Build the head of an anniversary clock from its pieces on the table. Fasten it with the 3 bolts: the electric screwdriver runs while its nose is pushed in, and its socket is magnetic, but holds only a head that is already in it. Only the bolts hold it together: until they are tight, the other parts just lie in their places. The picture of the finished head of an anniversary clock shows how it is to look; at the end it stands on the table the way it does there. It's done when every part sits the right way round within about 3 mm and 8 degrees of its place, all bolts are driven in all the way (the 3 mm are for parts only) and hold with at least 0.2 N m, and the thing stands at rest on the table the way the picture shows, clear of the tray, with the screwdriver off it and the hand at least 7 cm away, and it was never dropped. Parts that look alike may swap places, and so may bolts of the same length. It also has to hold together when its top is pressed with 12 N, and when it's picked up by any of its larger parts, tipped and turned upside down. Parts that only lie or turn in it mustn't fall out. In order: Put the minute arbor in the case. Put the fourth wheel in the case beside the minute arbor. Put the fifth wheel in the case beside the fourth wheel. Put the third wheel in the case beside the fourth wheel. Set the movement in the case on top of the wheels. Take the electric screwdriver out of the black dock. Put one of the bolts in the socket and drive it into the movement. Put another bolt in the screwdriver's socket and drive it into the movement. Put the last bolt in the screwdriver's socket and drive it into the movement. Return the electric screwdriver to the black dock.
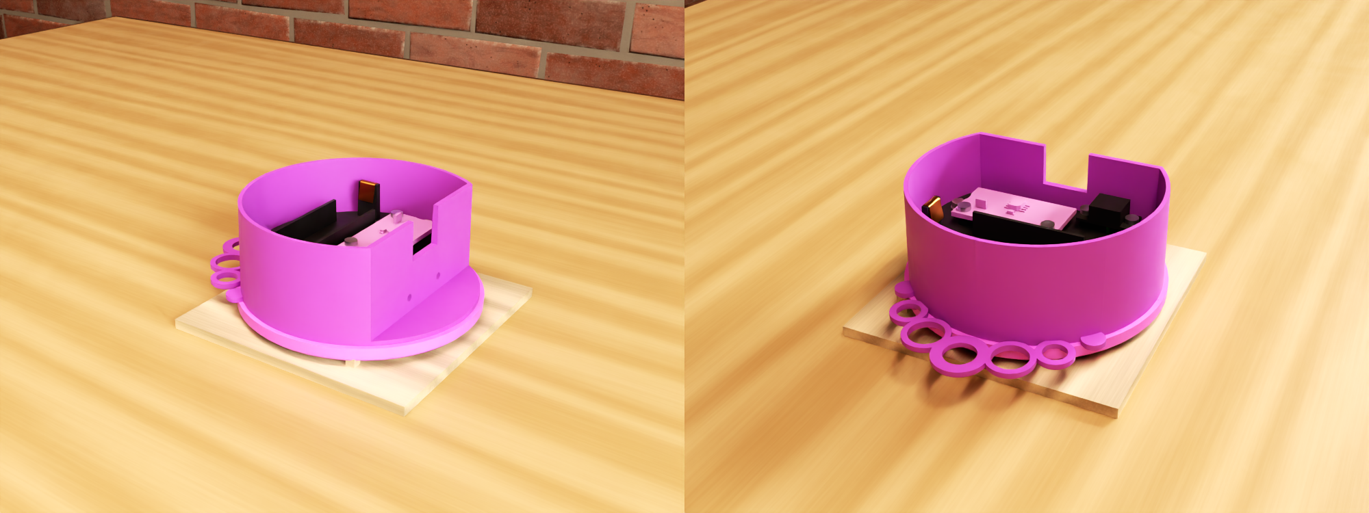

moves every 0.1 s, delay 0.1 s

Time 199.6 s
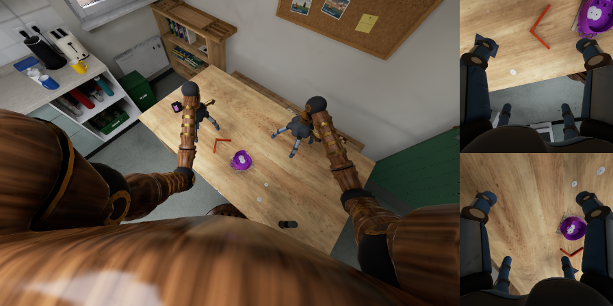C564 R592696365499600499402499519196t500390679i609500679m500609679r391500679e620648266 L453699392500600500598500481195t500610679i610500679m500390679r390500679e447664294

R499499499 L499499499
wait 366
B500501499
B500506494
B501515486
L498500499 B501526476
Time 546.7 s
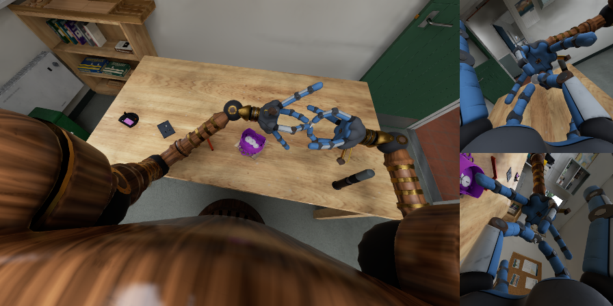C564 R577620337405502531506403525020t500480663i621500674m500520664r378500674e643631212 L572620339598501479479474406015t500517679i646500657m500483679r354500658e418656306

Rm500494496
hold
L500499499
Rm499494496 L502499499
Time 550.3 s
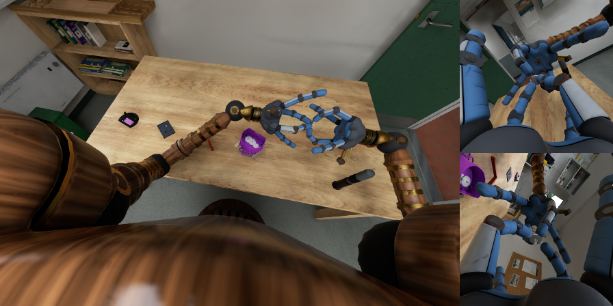C564 R577620337405502531506403525032t500474663i642500660m500526663r358500661e643631212 L574620338598501479479474406007t500513680i626500672m500486680r373500672e419656307

hold
Ri501500499
Ri501500499r499500499
Rr499500499
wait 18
R500499499
R503499498
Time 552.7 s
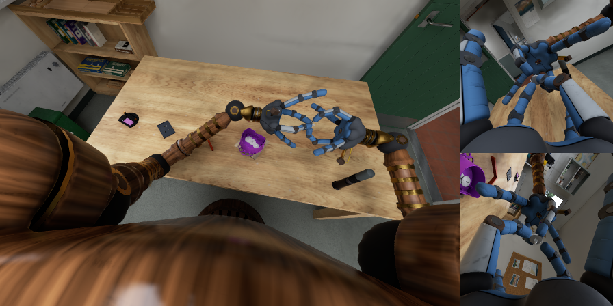C564 R577620337405502531506403525032t500474663i646500658m500526663r354500658e643631212 L574620338598501479479474406007t500513680i626500671m500486680r373500672e419656307

R507500496
R511500495500500499500
R515499496499500496500e510487499 L498499499
R519498496497500492500 L496500500500500501500
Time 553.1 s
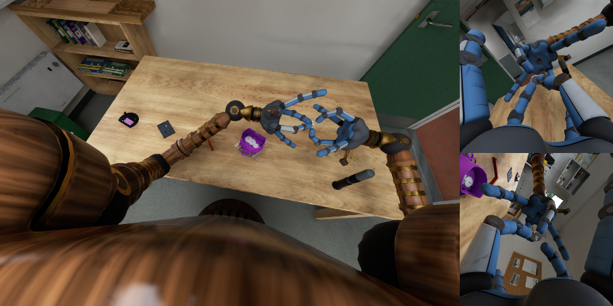C564 R582620336405503531505403526032t500474663i646500658m500526663r354500658e644629210 L574620338598501479479474406007t500513680i626500671m500486680r373500672e419656307

R522499497496500487500 L492503502499500503500
R523500499495499482500e530458504 L488506504498500507500
R523500500493499478500 L484510507497500513500
R523500502491500474500e536437510 L480516510495500518500
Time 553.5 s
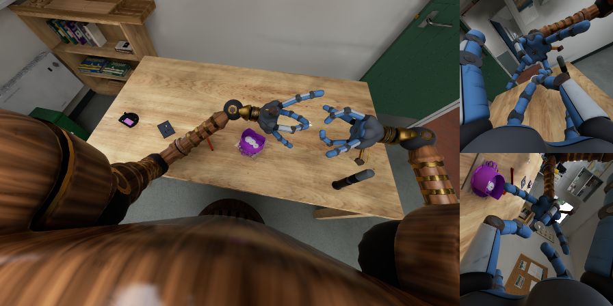C564 R592621335408525529484407532032t500474663i646500658m500526663r354500658e656612211 L570623340597508479482470406007t500513680i626500671m500486680r373500672e414652311

R523500503491501472500 L479522512494500523500
R523501502491500471500e529429517 L479525513493500527500e482459548
R523501502491500471500 L479527513492498530500
R523501502491500471500e518429524 L479529513493497531500
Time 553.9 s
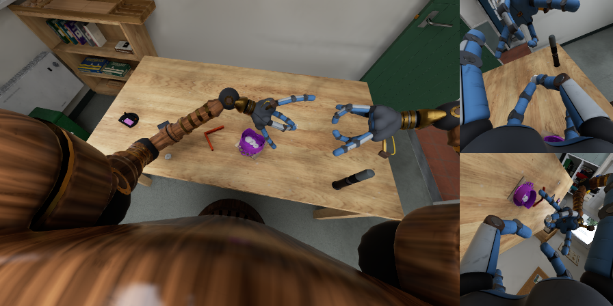C564 R602623336423560524453423543032t500474663i646500658m500526663r354500658e666590216 L563632344591535477493458409007t500513680i626500671m500486680r373500672e408641323

R523502502491500471500 L479530513494496532500
R522502503491500471500e507433533 L480530514494494532500
R521502503492500472500 L481530514495493531500e518455538
R520502502492500473500e498443539 L481530513496493531500
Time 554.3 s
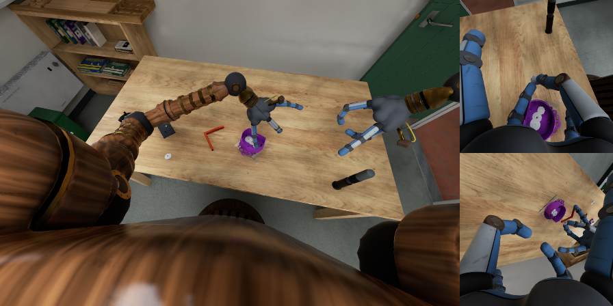C564 R615627337460591512424460552032t500474663i646500658m500526663r354500658e672556230 L552650351563574477525452416007t500513680i626500671m500486680r373500672e410619345

R517503502492500476500 L481530512497492531500
R514500502494500479500 L482526513499492530500
R510502500495500485500 L484526510500493527500
R506500500497500490500 L487521508500494522500
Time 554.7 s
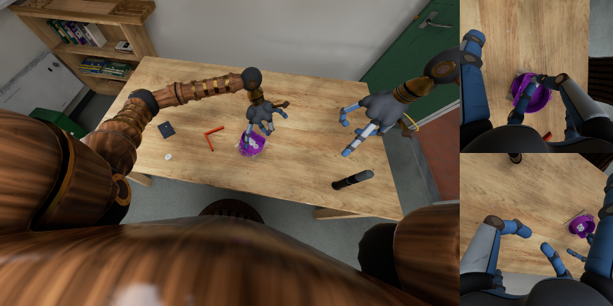C564 R624629337492600502416492554032t500474663i646500658m500526663r354500658e670539243 L543664357528594478553466422007t500513680i626500671m500486680r373500672e423605355

R503500500499500494500 L490516505501495516500
R500499499 L492510503501497511500e517490508
Re498498504 L495505501501498506500
hold
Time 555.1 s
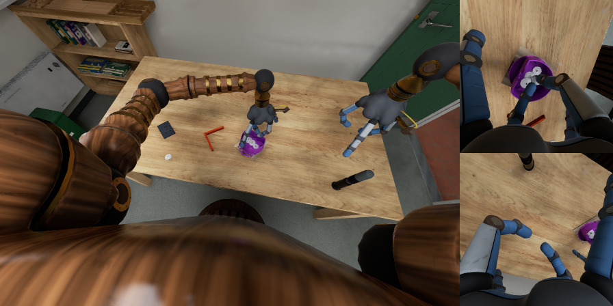C564 R626629338499600500416499555032t500474663i646500658m500526663r354500658e669537245 L539669359509597480564479426007t500513680i626500671m500486680r373500672e429601358

L498499500
hold
hold
hold
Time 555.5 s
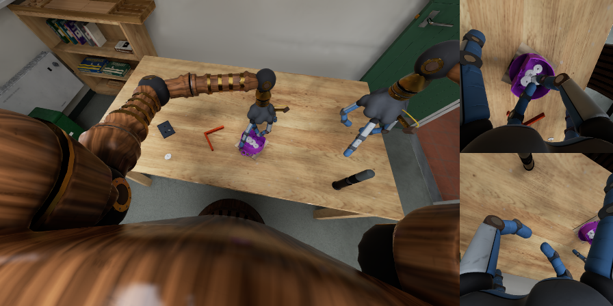C564 R626628338499600500416499555032t500474663i646500658m500526663r354500658e669535245 L538669360508598480565480427007t500513680i626500671m500486680r373500672e430600359

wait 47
L499500499
L500502499
L500506499
L499510499
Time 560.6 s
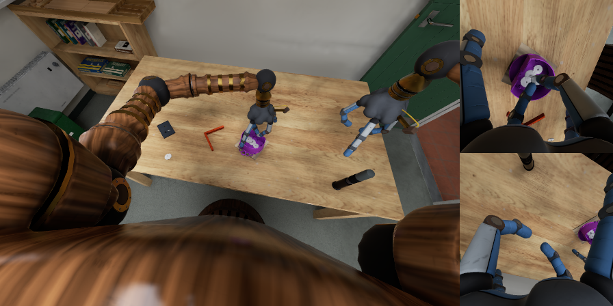C564 R626628338499600500416499555032t500474663i646500658m500526663r354500658e669535245 L539671360508598480565480427007t500513680i626500671m500486680r373500672e430601358

L499514499
L499517499
L499518499
L500517499e504506498
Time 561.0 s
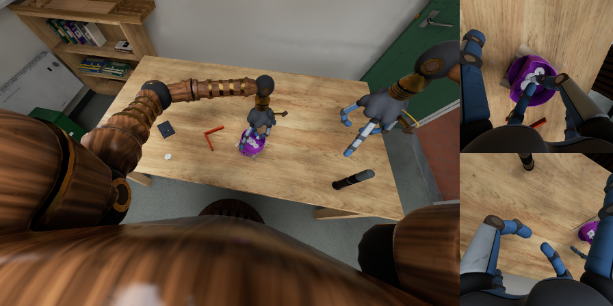C564 R626628338499600500416499555032t500474663i646500658m500526663r354500658e669535245 L539678360507598480565480427007t500513680i626500671m500486680r373500672e430605357

L500515499
L500513499
L500512498
L501510498
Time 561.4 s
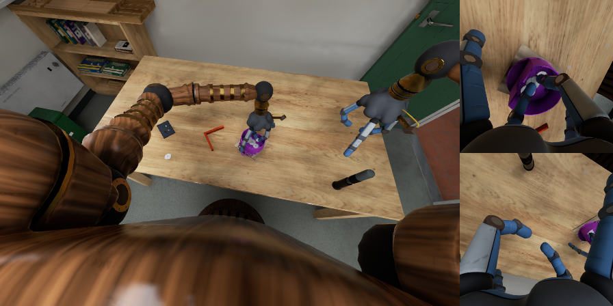C564 R626628338499600500416499555032t500474663i646500658m500526663r354500658e669535245 L539684360507598480565480427007t500513680i626500671m500486680r373500672e431607356

L501507498
L500504498
L499502499
hold
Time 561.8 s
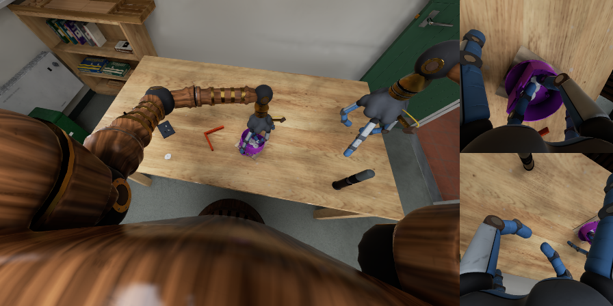C564 R626628338499600500416499555032t500474663i646500658m500526663r354500658e669535245 L540687359508598480565480427007t500513680i626500671m500486680r373500672e432609355

hold
L499499499
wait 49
L499500499
L499502499500501500500
L499503499
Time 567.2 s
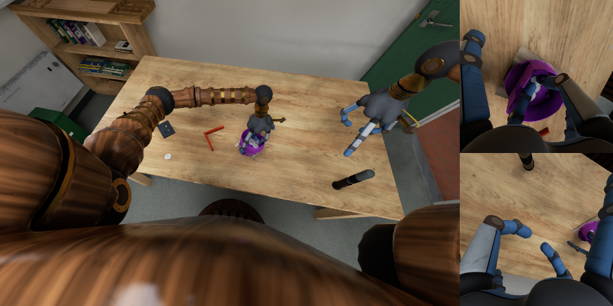C564 R626628338499600500416499555032t500474663i646500658m500526663r354500658e669535245 L540687359508598480564480426007t500513680i626500671m500486680r373500672e432609355

L499503498
L498502498
L498502499
L498502499
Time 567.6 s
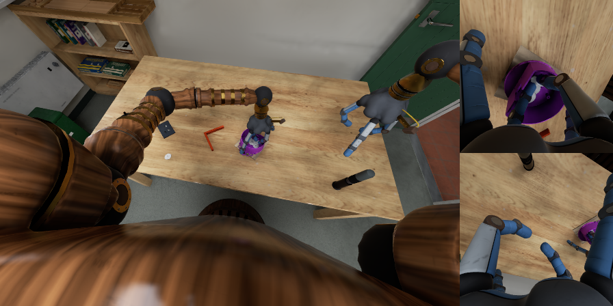C564 R626628338499600500416499555032t500474663i646500658m500526663r354500658e669535245 L539689359507598480564480426007t500513680i626500671m500486680r373500672e432610355

hold
L499501499
hold
L499501499
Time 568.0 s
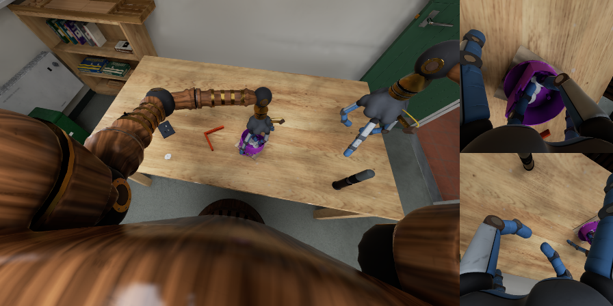C564 R626628338499600500416499555032t500474663i646500658m500526663r354500658e669535245 L539689359507598480564480426007t500513680i626500671m500486680r373500672e432610354

hold
hold
hold
hold
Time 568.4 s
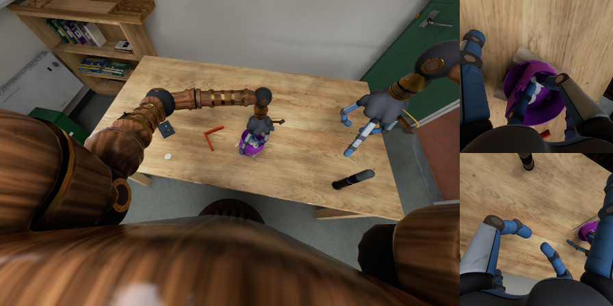C564 R626628338499600500416499555032t500474663i646500658m500526663r354500658e669535245 L539690359507598480564480426007t500513680i626500671m500486680r373500672e432610355

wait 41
L499499499
L499498499
L499497500e501496502
L498496500
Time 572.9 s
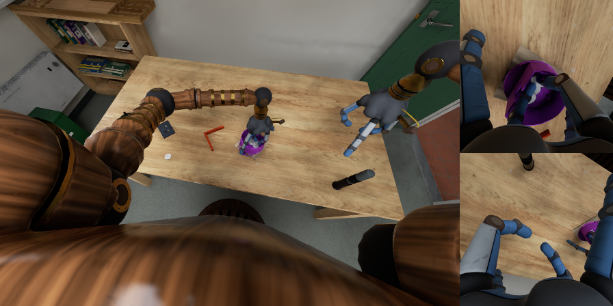C564 R626628338499600500416499555032t500474663i646500658m500526663r354500658e669535245 L539689359507598480564480426007t500513680i626500671m500486680r373500672e432609355

hold
L499497500
hold
hold
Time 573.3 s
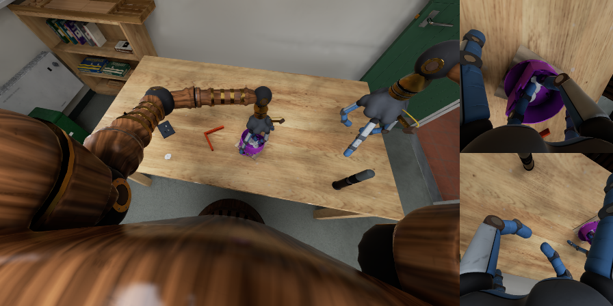C564 R626628338499600500416499555032t500474663i646500658m500526663r354500658e669535245 L539688359507598480564480426007t500513680i626500671m500486680r373500672e432609355

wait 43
L499500499
L500500498
L501500498
L501500498501499500500
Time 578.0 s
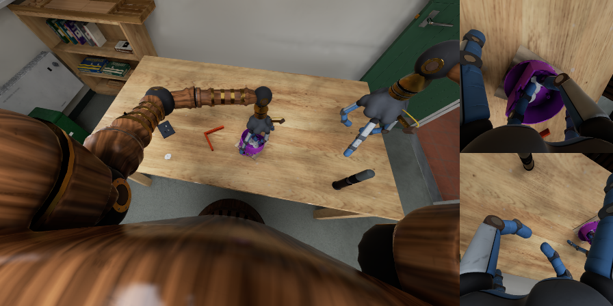C564 R626628338499600500416499555032t500474663i646500658m500526663r354500658e669535245 L539689359507598480564480426007t500513680i626500671m500486680r373500672e432609355

L500501499
L500501499
L500501499
L499501498
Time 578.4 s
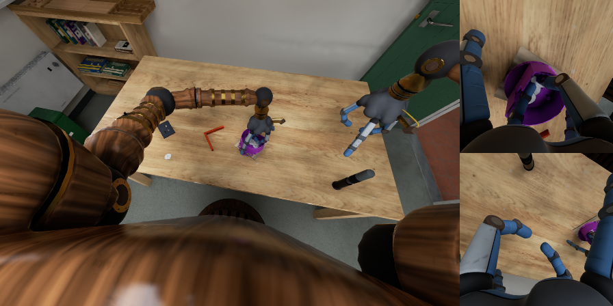C564 R626628338499600500416499555032t500474663i646500658m500526663r354500658e669535245 L540689359507598481565481426007t500513680i626500671m500486680r373500672e432609355

hold
L499502498
hold
L499502498
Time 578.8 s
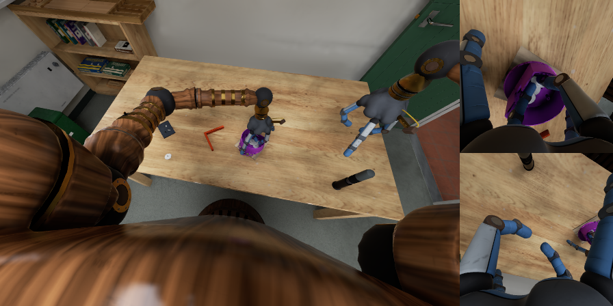C564 R626628338499600500416499555032t500474663i646500658m500526663r354500658e669535245 L540689359507598481565481426007t500513680i626500671m500486680r373500672e432609355

L499503498
hold
hold
hold
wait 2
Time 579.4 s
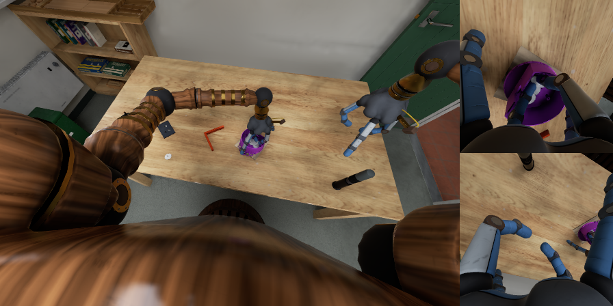C564 R626628338499600500416499555032t500474663i646500658m500526663r354500658e669535245 L540689359508598481565481426007t500513680i626500671m500487679r373500672e432610355

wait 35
L499502498
L499501498
L499500499
L499499499
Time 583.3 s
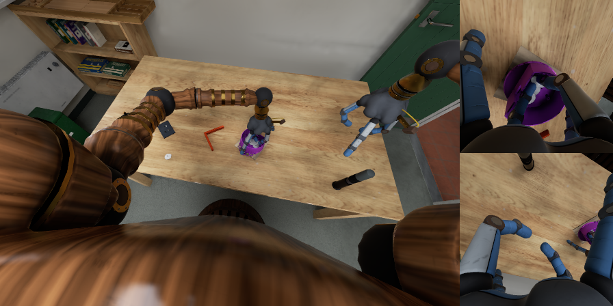C564 R626628338499600500416499555032t500474663i646500658m500526663r354500658e669535245 L540689359507598481565481426007t500513680i626500671m500486680r373500672e432610355

L498498499
L498497499
hold
L499498499
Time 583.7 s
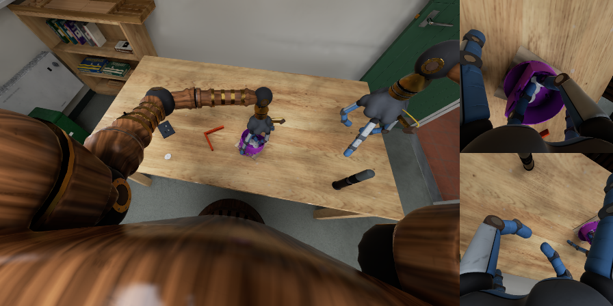C564 R626628338499600500416499555032t500474663i646500658m500526663r354500658e669535245 L540688359507598481565481426007t500513680i626500671m500486680r373500672e432609355

hold
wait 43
L499500500
L498501500
L498502500
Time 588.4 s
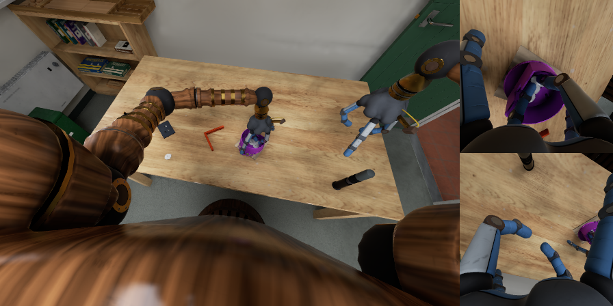C564 R626628338499600500416499555032t500474663i646500658m500526663r354500658e669535245 L540689359507598481565481426007t500513680i626500671m500486680r373500672e432609355

L499501500500501499500
L499501500
L499501499
L499501499
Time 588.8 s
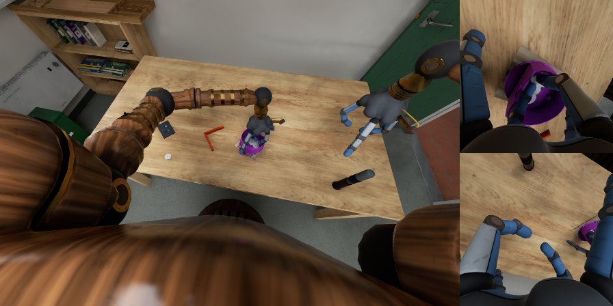C564 R626628338499600500416499555032t500474663i646500658m500526663r354500658e669535245 L539689359508598481564480426007t500513680i626500671m500486680r373500672e432610354

L499500499500499500500
L499500499
L499501499500500500500
hold
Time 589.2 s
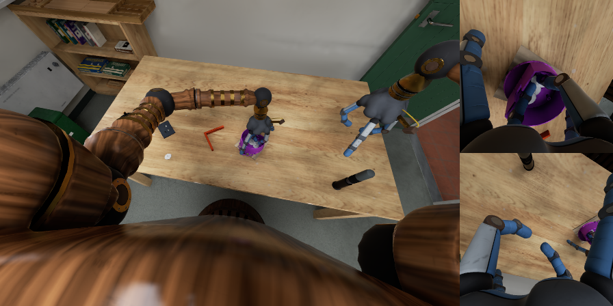C564 R626628338499600500416499555032t500474663i646500658m500526663r354500658e669535245 L539690359508598481565480426007t500513680i626500671m500486680r373500672e432610354

hold
hold
hold
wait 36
L499500499501500500500
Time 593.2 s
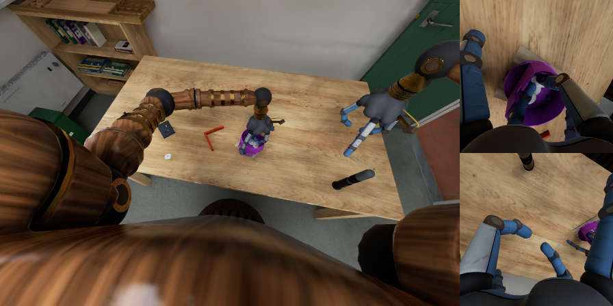C564 R626628338499600500416499555032t500474663i646500658m500526663r354500658e669535245 L539690359508598481565480426007t500513680i626500671m500486680r373500672e432610354

L499500498502500501500
L500500498503500501500
L500500498503500501500
L499500498502500501500e505495503
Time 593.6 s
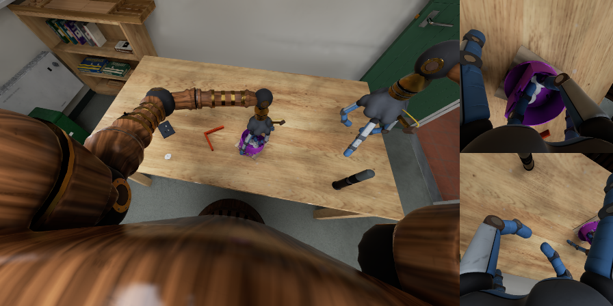C564 R626628338499600500416499555032t500474663i646500658m500526663r354500658e669535245 L540690359507599484565484426007t500513680i626500671m500486680r373500672e432610355

hold
hold
hold
hold
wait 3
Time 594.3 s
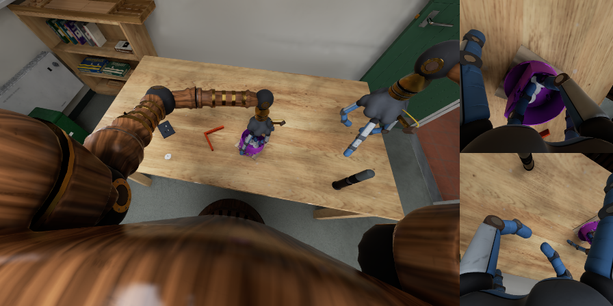C564 R626628338499600500416499555032t500474663i646500658m500526663r354500658e669535245 L539690359506599485565485426007t500513680i626500671m500486680r373500672e433608355

Lt500495497i502500499m500507496r499500499
Lt500498498i509500494m500503498r491500494
Lt500501499i514500491m500500499r484500489
Li514500490m500499499r483500487
Lt500502500i511500492
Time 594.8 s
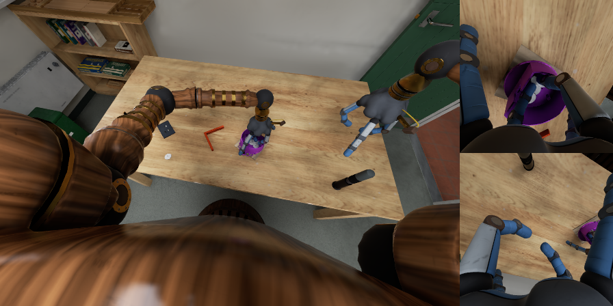C564 R626628338499600500416499555032t500474663i646500658m500526663r354500658e669535245 L539690359506599485565484426008t500514679i639500663m500486679r358500661e432608355

Li507500494m500499500
Lr497500497
Lr497500497
Lt500503501i503500497r497500497
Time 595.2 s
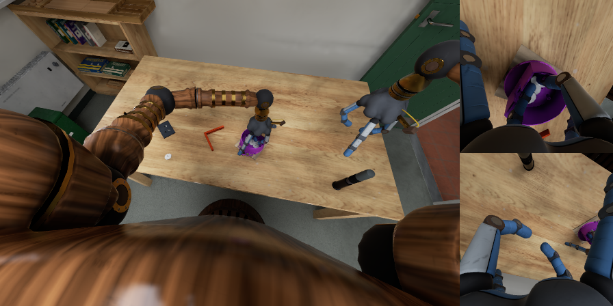C564 R626628338499600500416499555032t500474663i646500658m500526663r354500658e669535245 L539690359506599485565484426009t500514678i643500660m500485679r359500662e432608355

Lr497500497
Lr497500497
Lt500503502i505500496r494500495
hold
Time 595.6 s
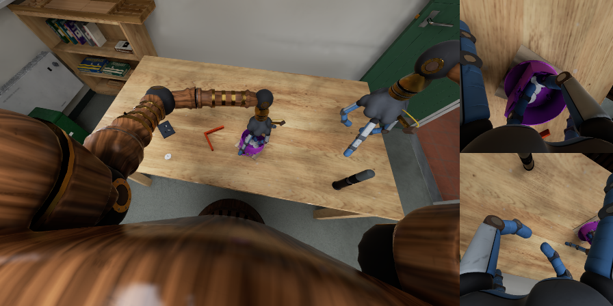C564 R626628338499600500416499555032t500474663i646500658m500526663r354500658e669535245 L539690359506599485565484426009t500514678i644500659m500485679r360500663e432608355

Lt500503502i502500498r495500496
Lt500503501r497500497
hold
Lt500503501
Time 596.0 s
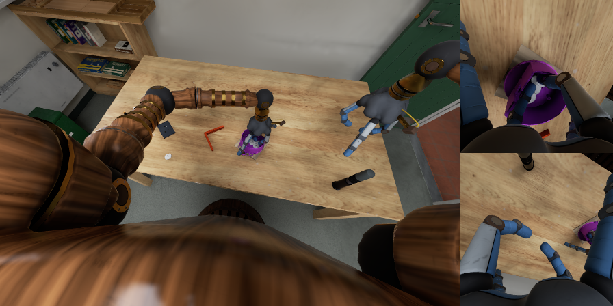C564 R626628338499600500416499555032t500474663i646500658m500526663r354500658e669535245 L539690359506599485565484426010t500515679i646500657m500485679r355500659e432608355

hold
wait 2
Lt500504502
L500499499
L500498499
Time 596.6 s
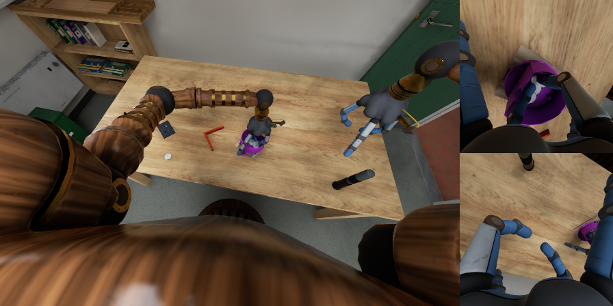C564 R626628338499600500416499555032t500474663i646500658m500526663r354500658e669535245 L539690359506599485565484426010t500515679i646500657m500485679r354500657e432609355

L499496499
L498493500500500500500t500502501
L498489502499500499500
L498486503t500498499
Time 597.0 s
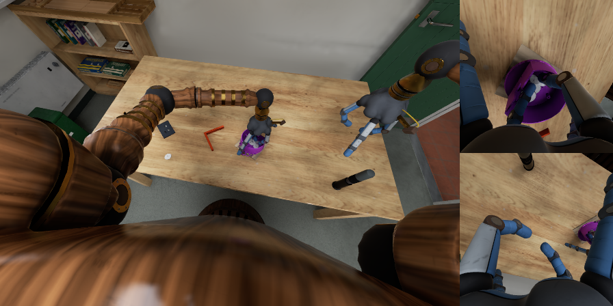C564 R626628338499600500416499555032t500474663i646500658m500526663r354500658e669535245 L539688359506599484565484426013t500518680i646500657m500485679r354500657e432608356

L497482503
L496479503502500501500t500497499
L497476503505500502500e504482508
L498476503508500504500
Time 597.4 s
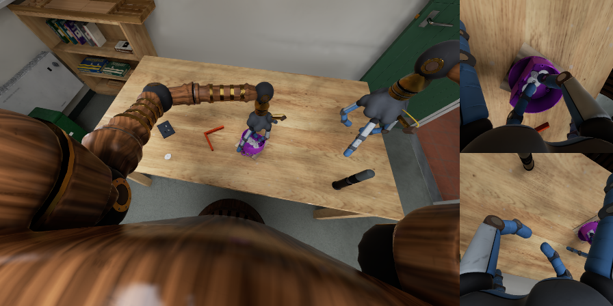C564 R626628338499600500416499555032t500474663i646500658m500526663r354500658e669535245 L538680360506599486565485425011t500515679i646500657m500485679r354500657e431603358

L498477502509500504500
L498482501508500504500
L498488501506500503500
L499493501
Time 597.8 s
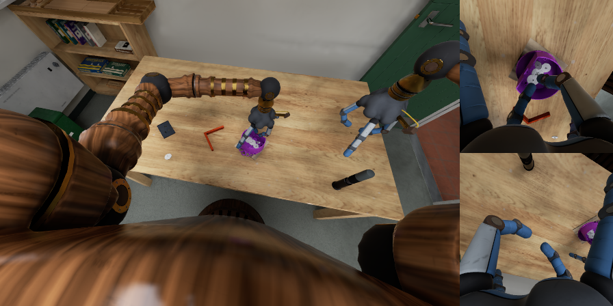C564 R626628338499600500416499555032t500474663i646500658m500526663r354500658e669535245 L538671362501600498565498424010t500515679i646500657m500485679r354500657e433597361

L499497500501500500500
hold
hold
hold
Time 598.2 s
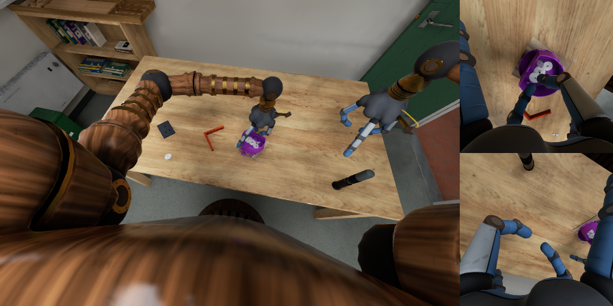C564 R626628338499600500416499555032t500474663i646500658m500526663r354500658e669535245 L538670363500600500565500424010t500515679i646500657m500485679r354500657e433596361

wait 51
L499497499
L499495499
hold
L499498499
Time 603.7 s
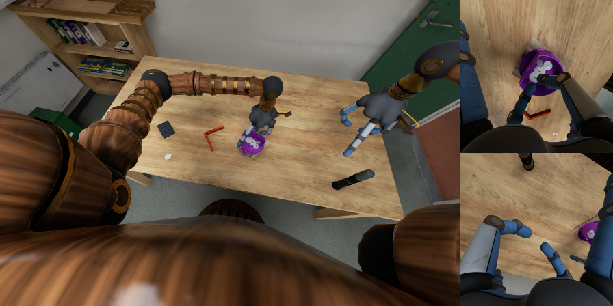C564 R626628338499600500416499555032t500474663i646500658m500526663r354500658e669535245 L538669363500600500565500424010t500515679i646500657m500485679r354500657e433596361

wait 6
Lt500499500i489500508m500499498r510500508
Lt500495500i451500519m500499487r549500519
Lt500495503i410500501m500491471r587500501
Lt500488499i411500470m500483461r590500472
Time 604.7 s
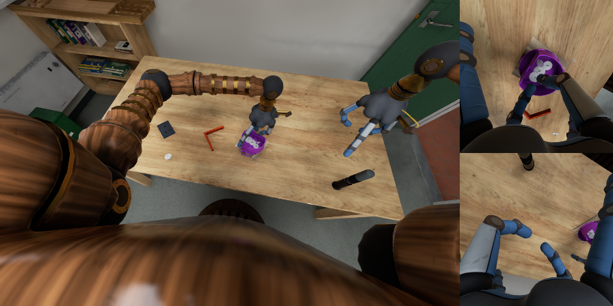C564 R626628338499600500416499555032t500474663i646500658m500526663r354500658e669535245 L538669362500600500565500424006t500512680i613500674m500487669r386500674e433596361

Li443500459m500482473r557500462
Lt500492497i477500471m500488487r524500474
Lt500495498m500494497
Li497500495m500496496r504500494
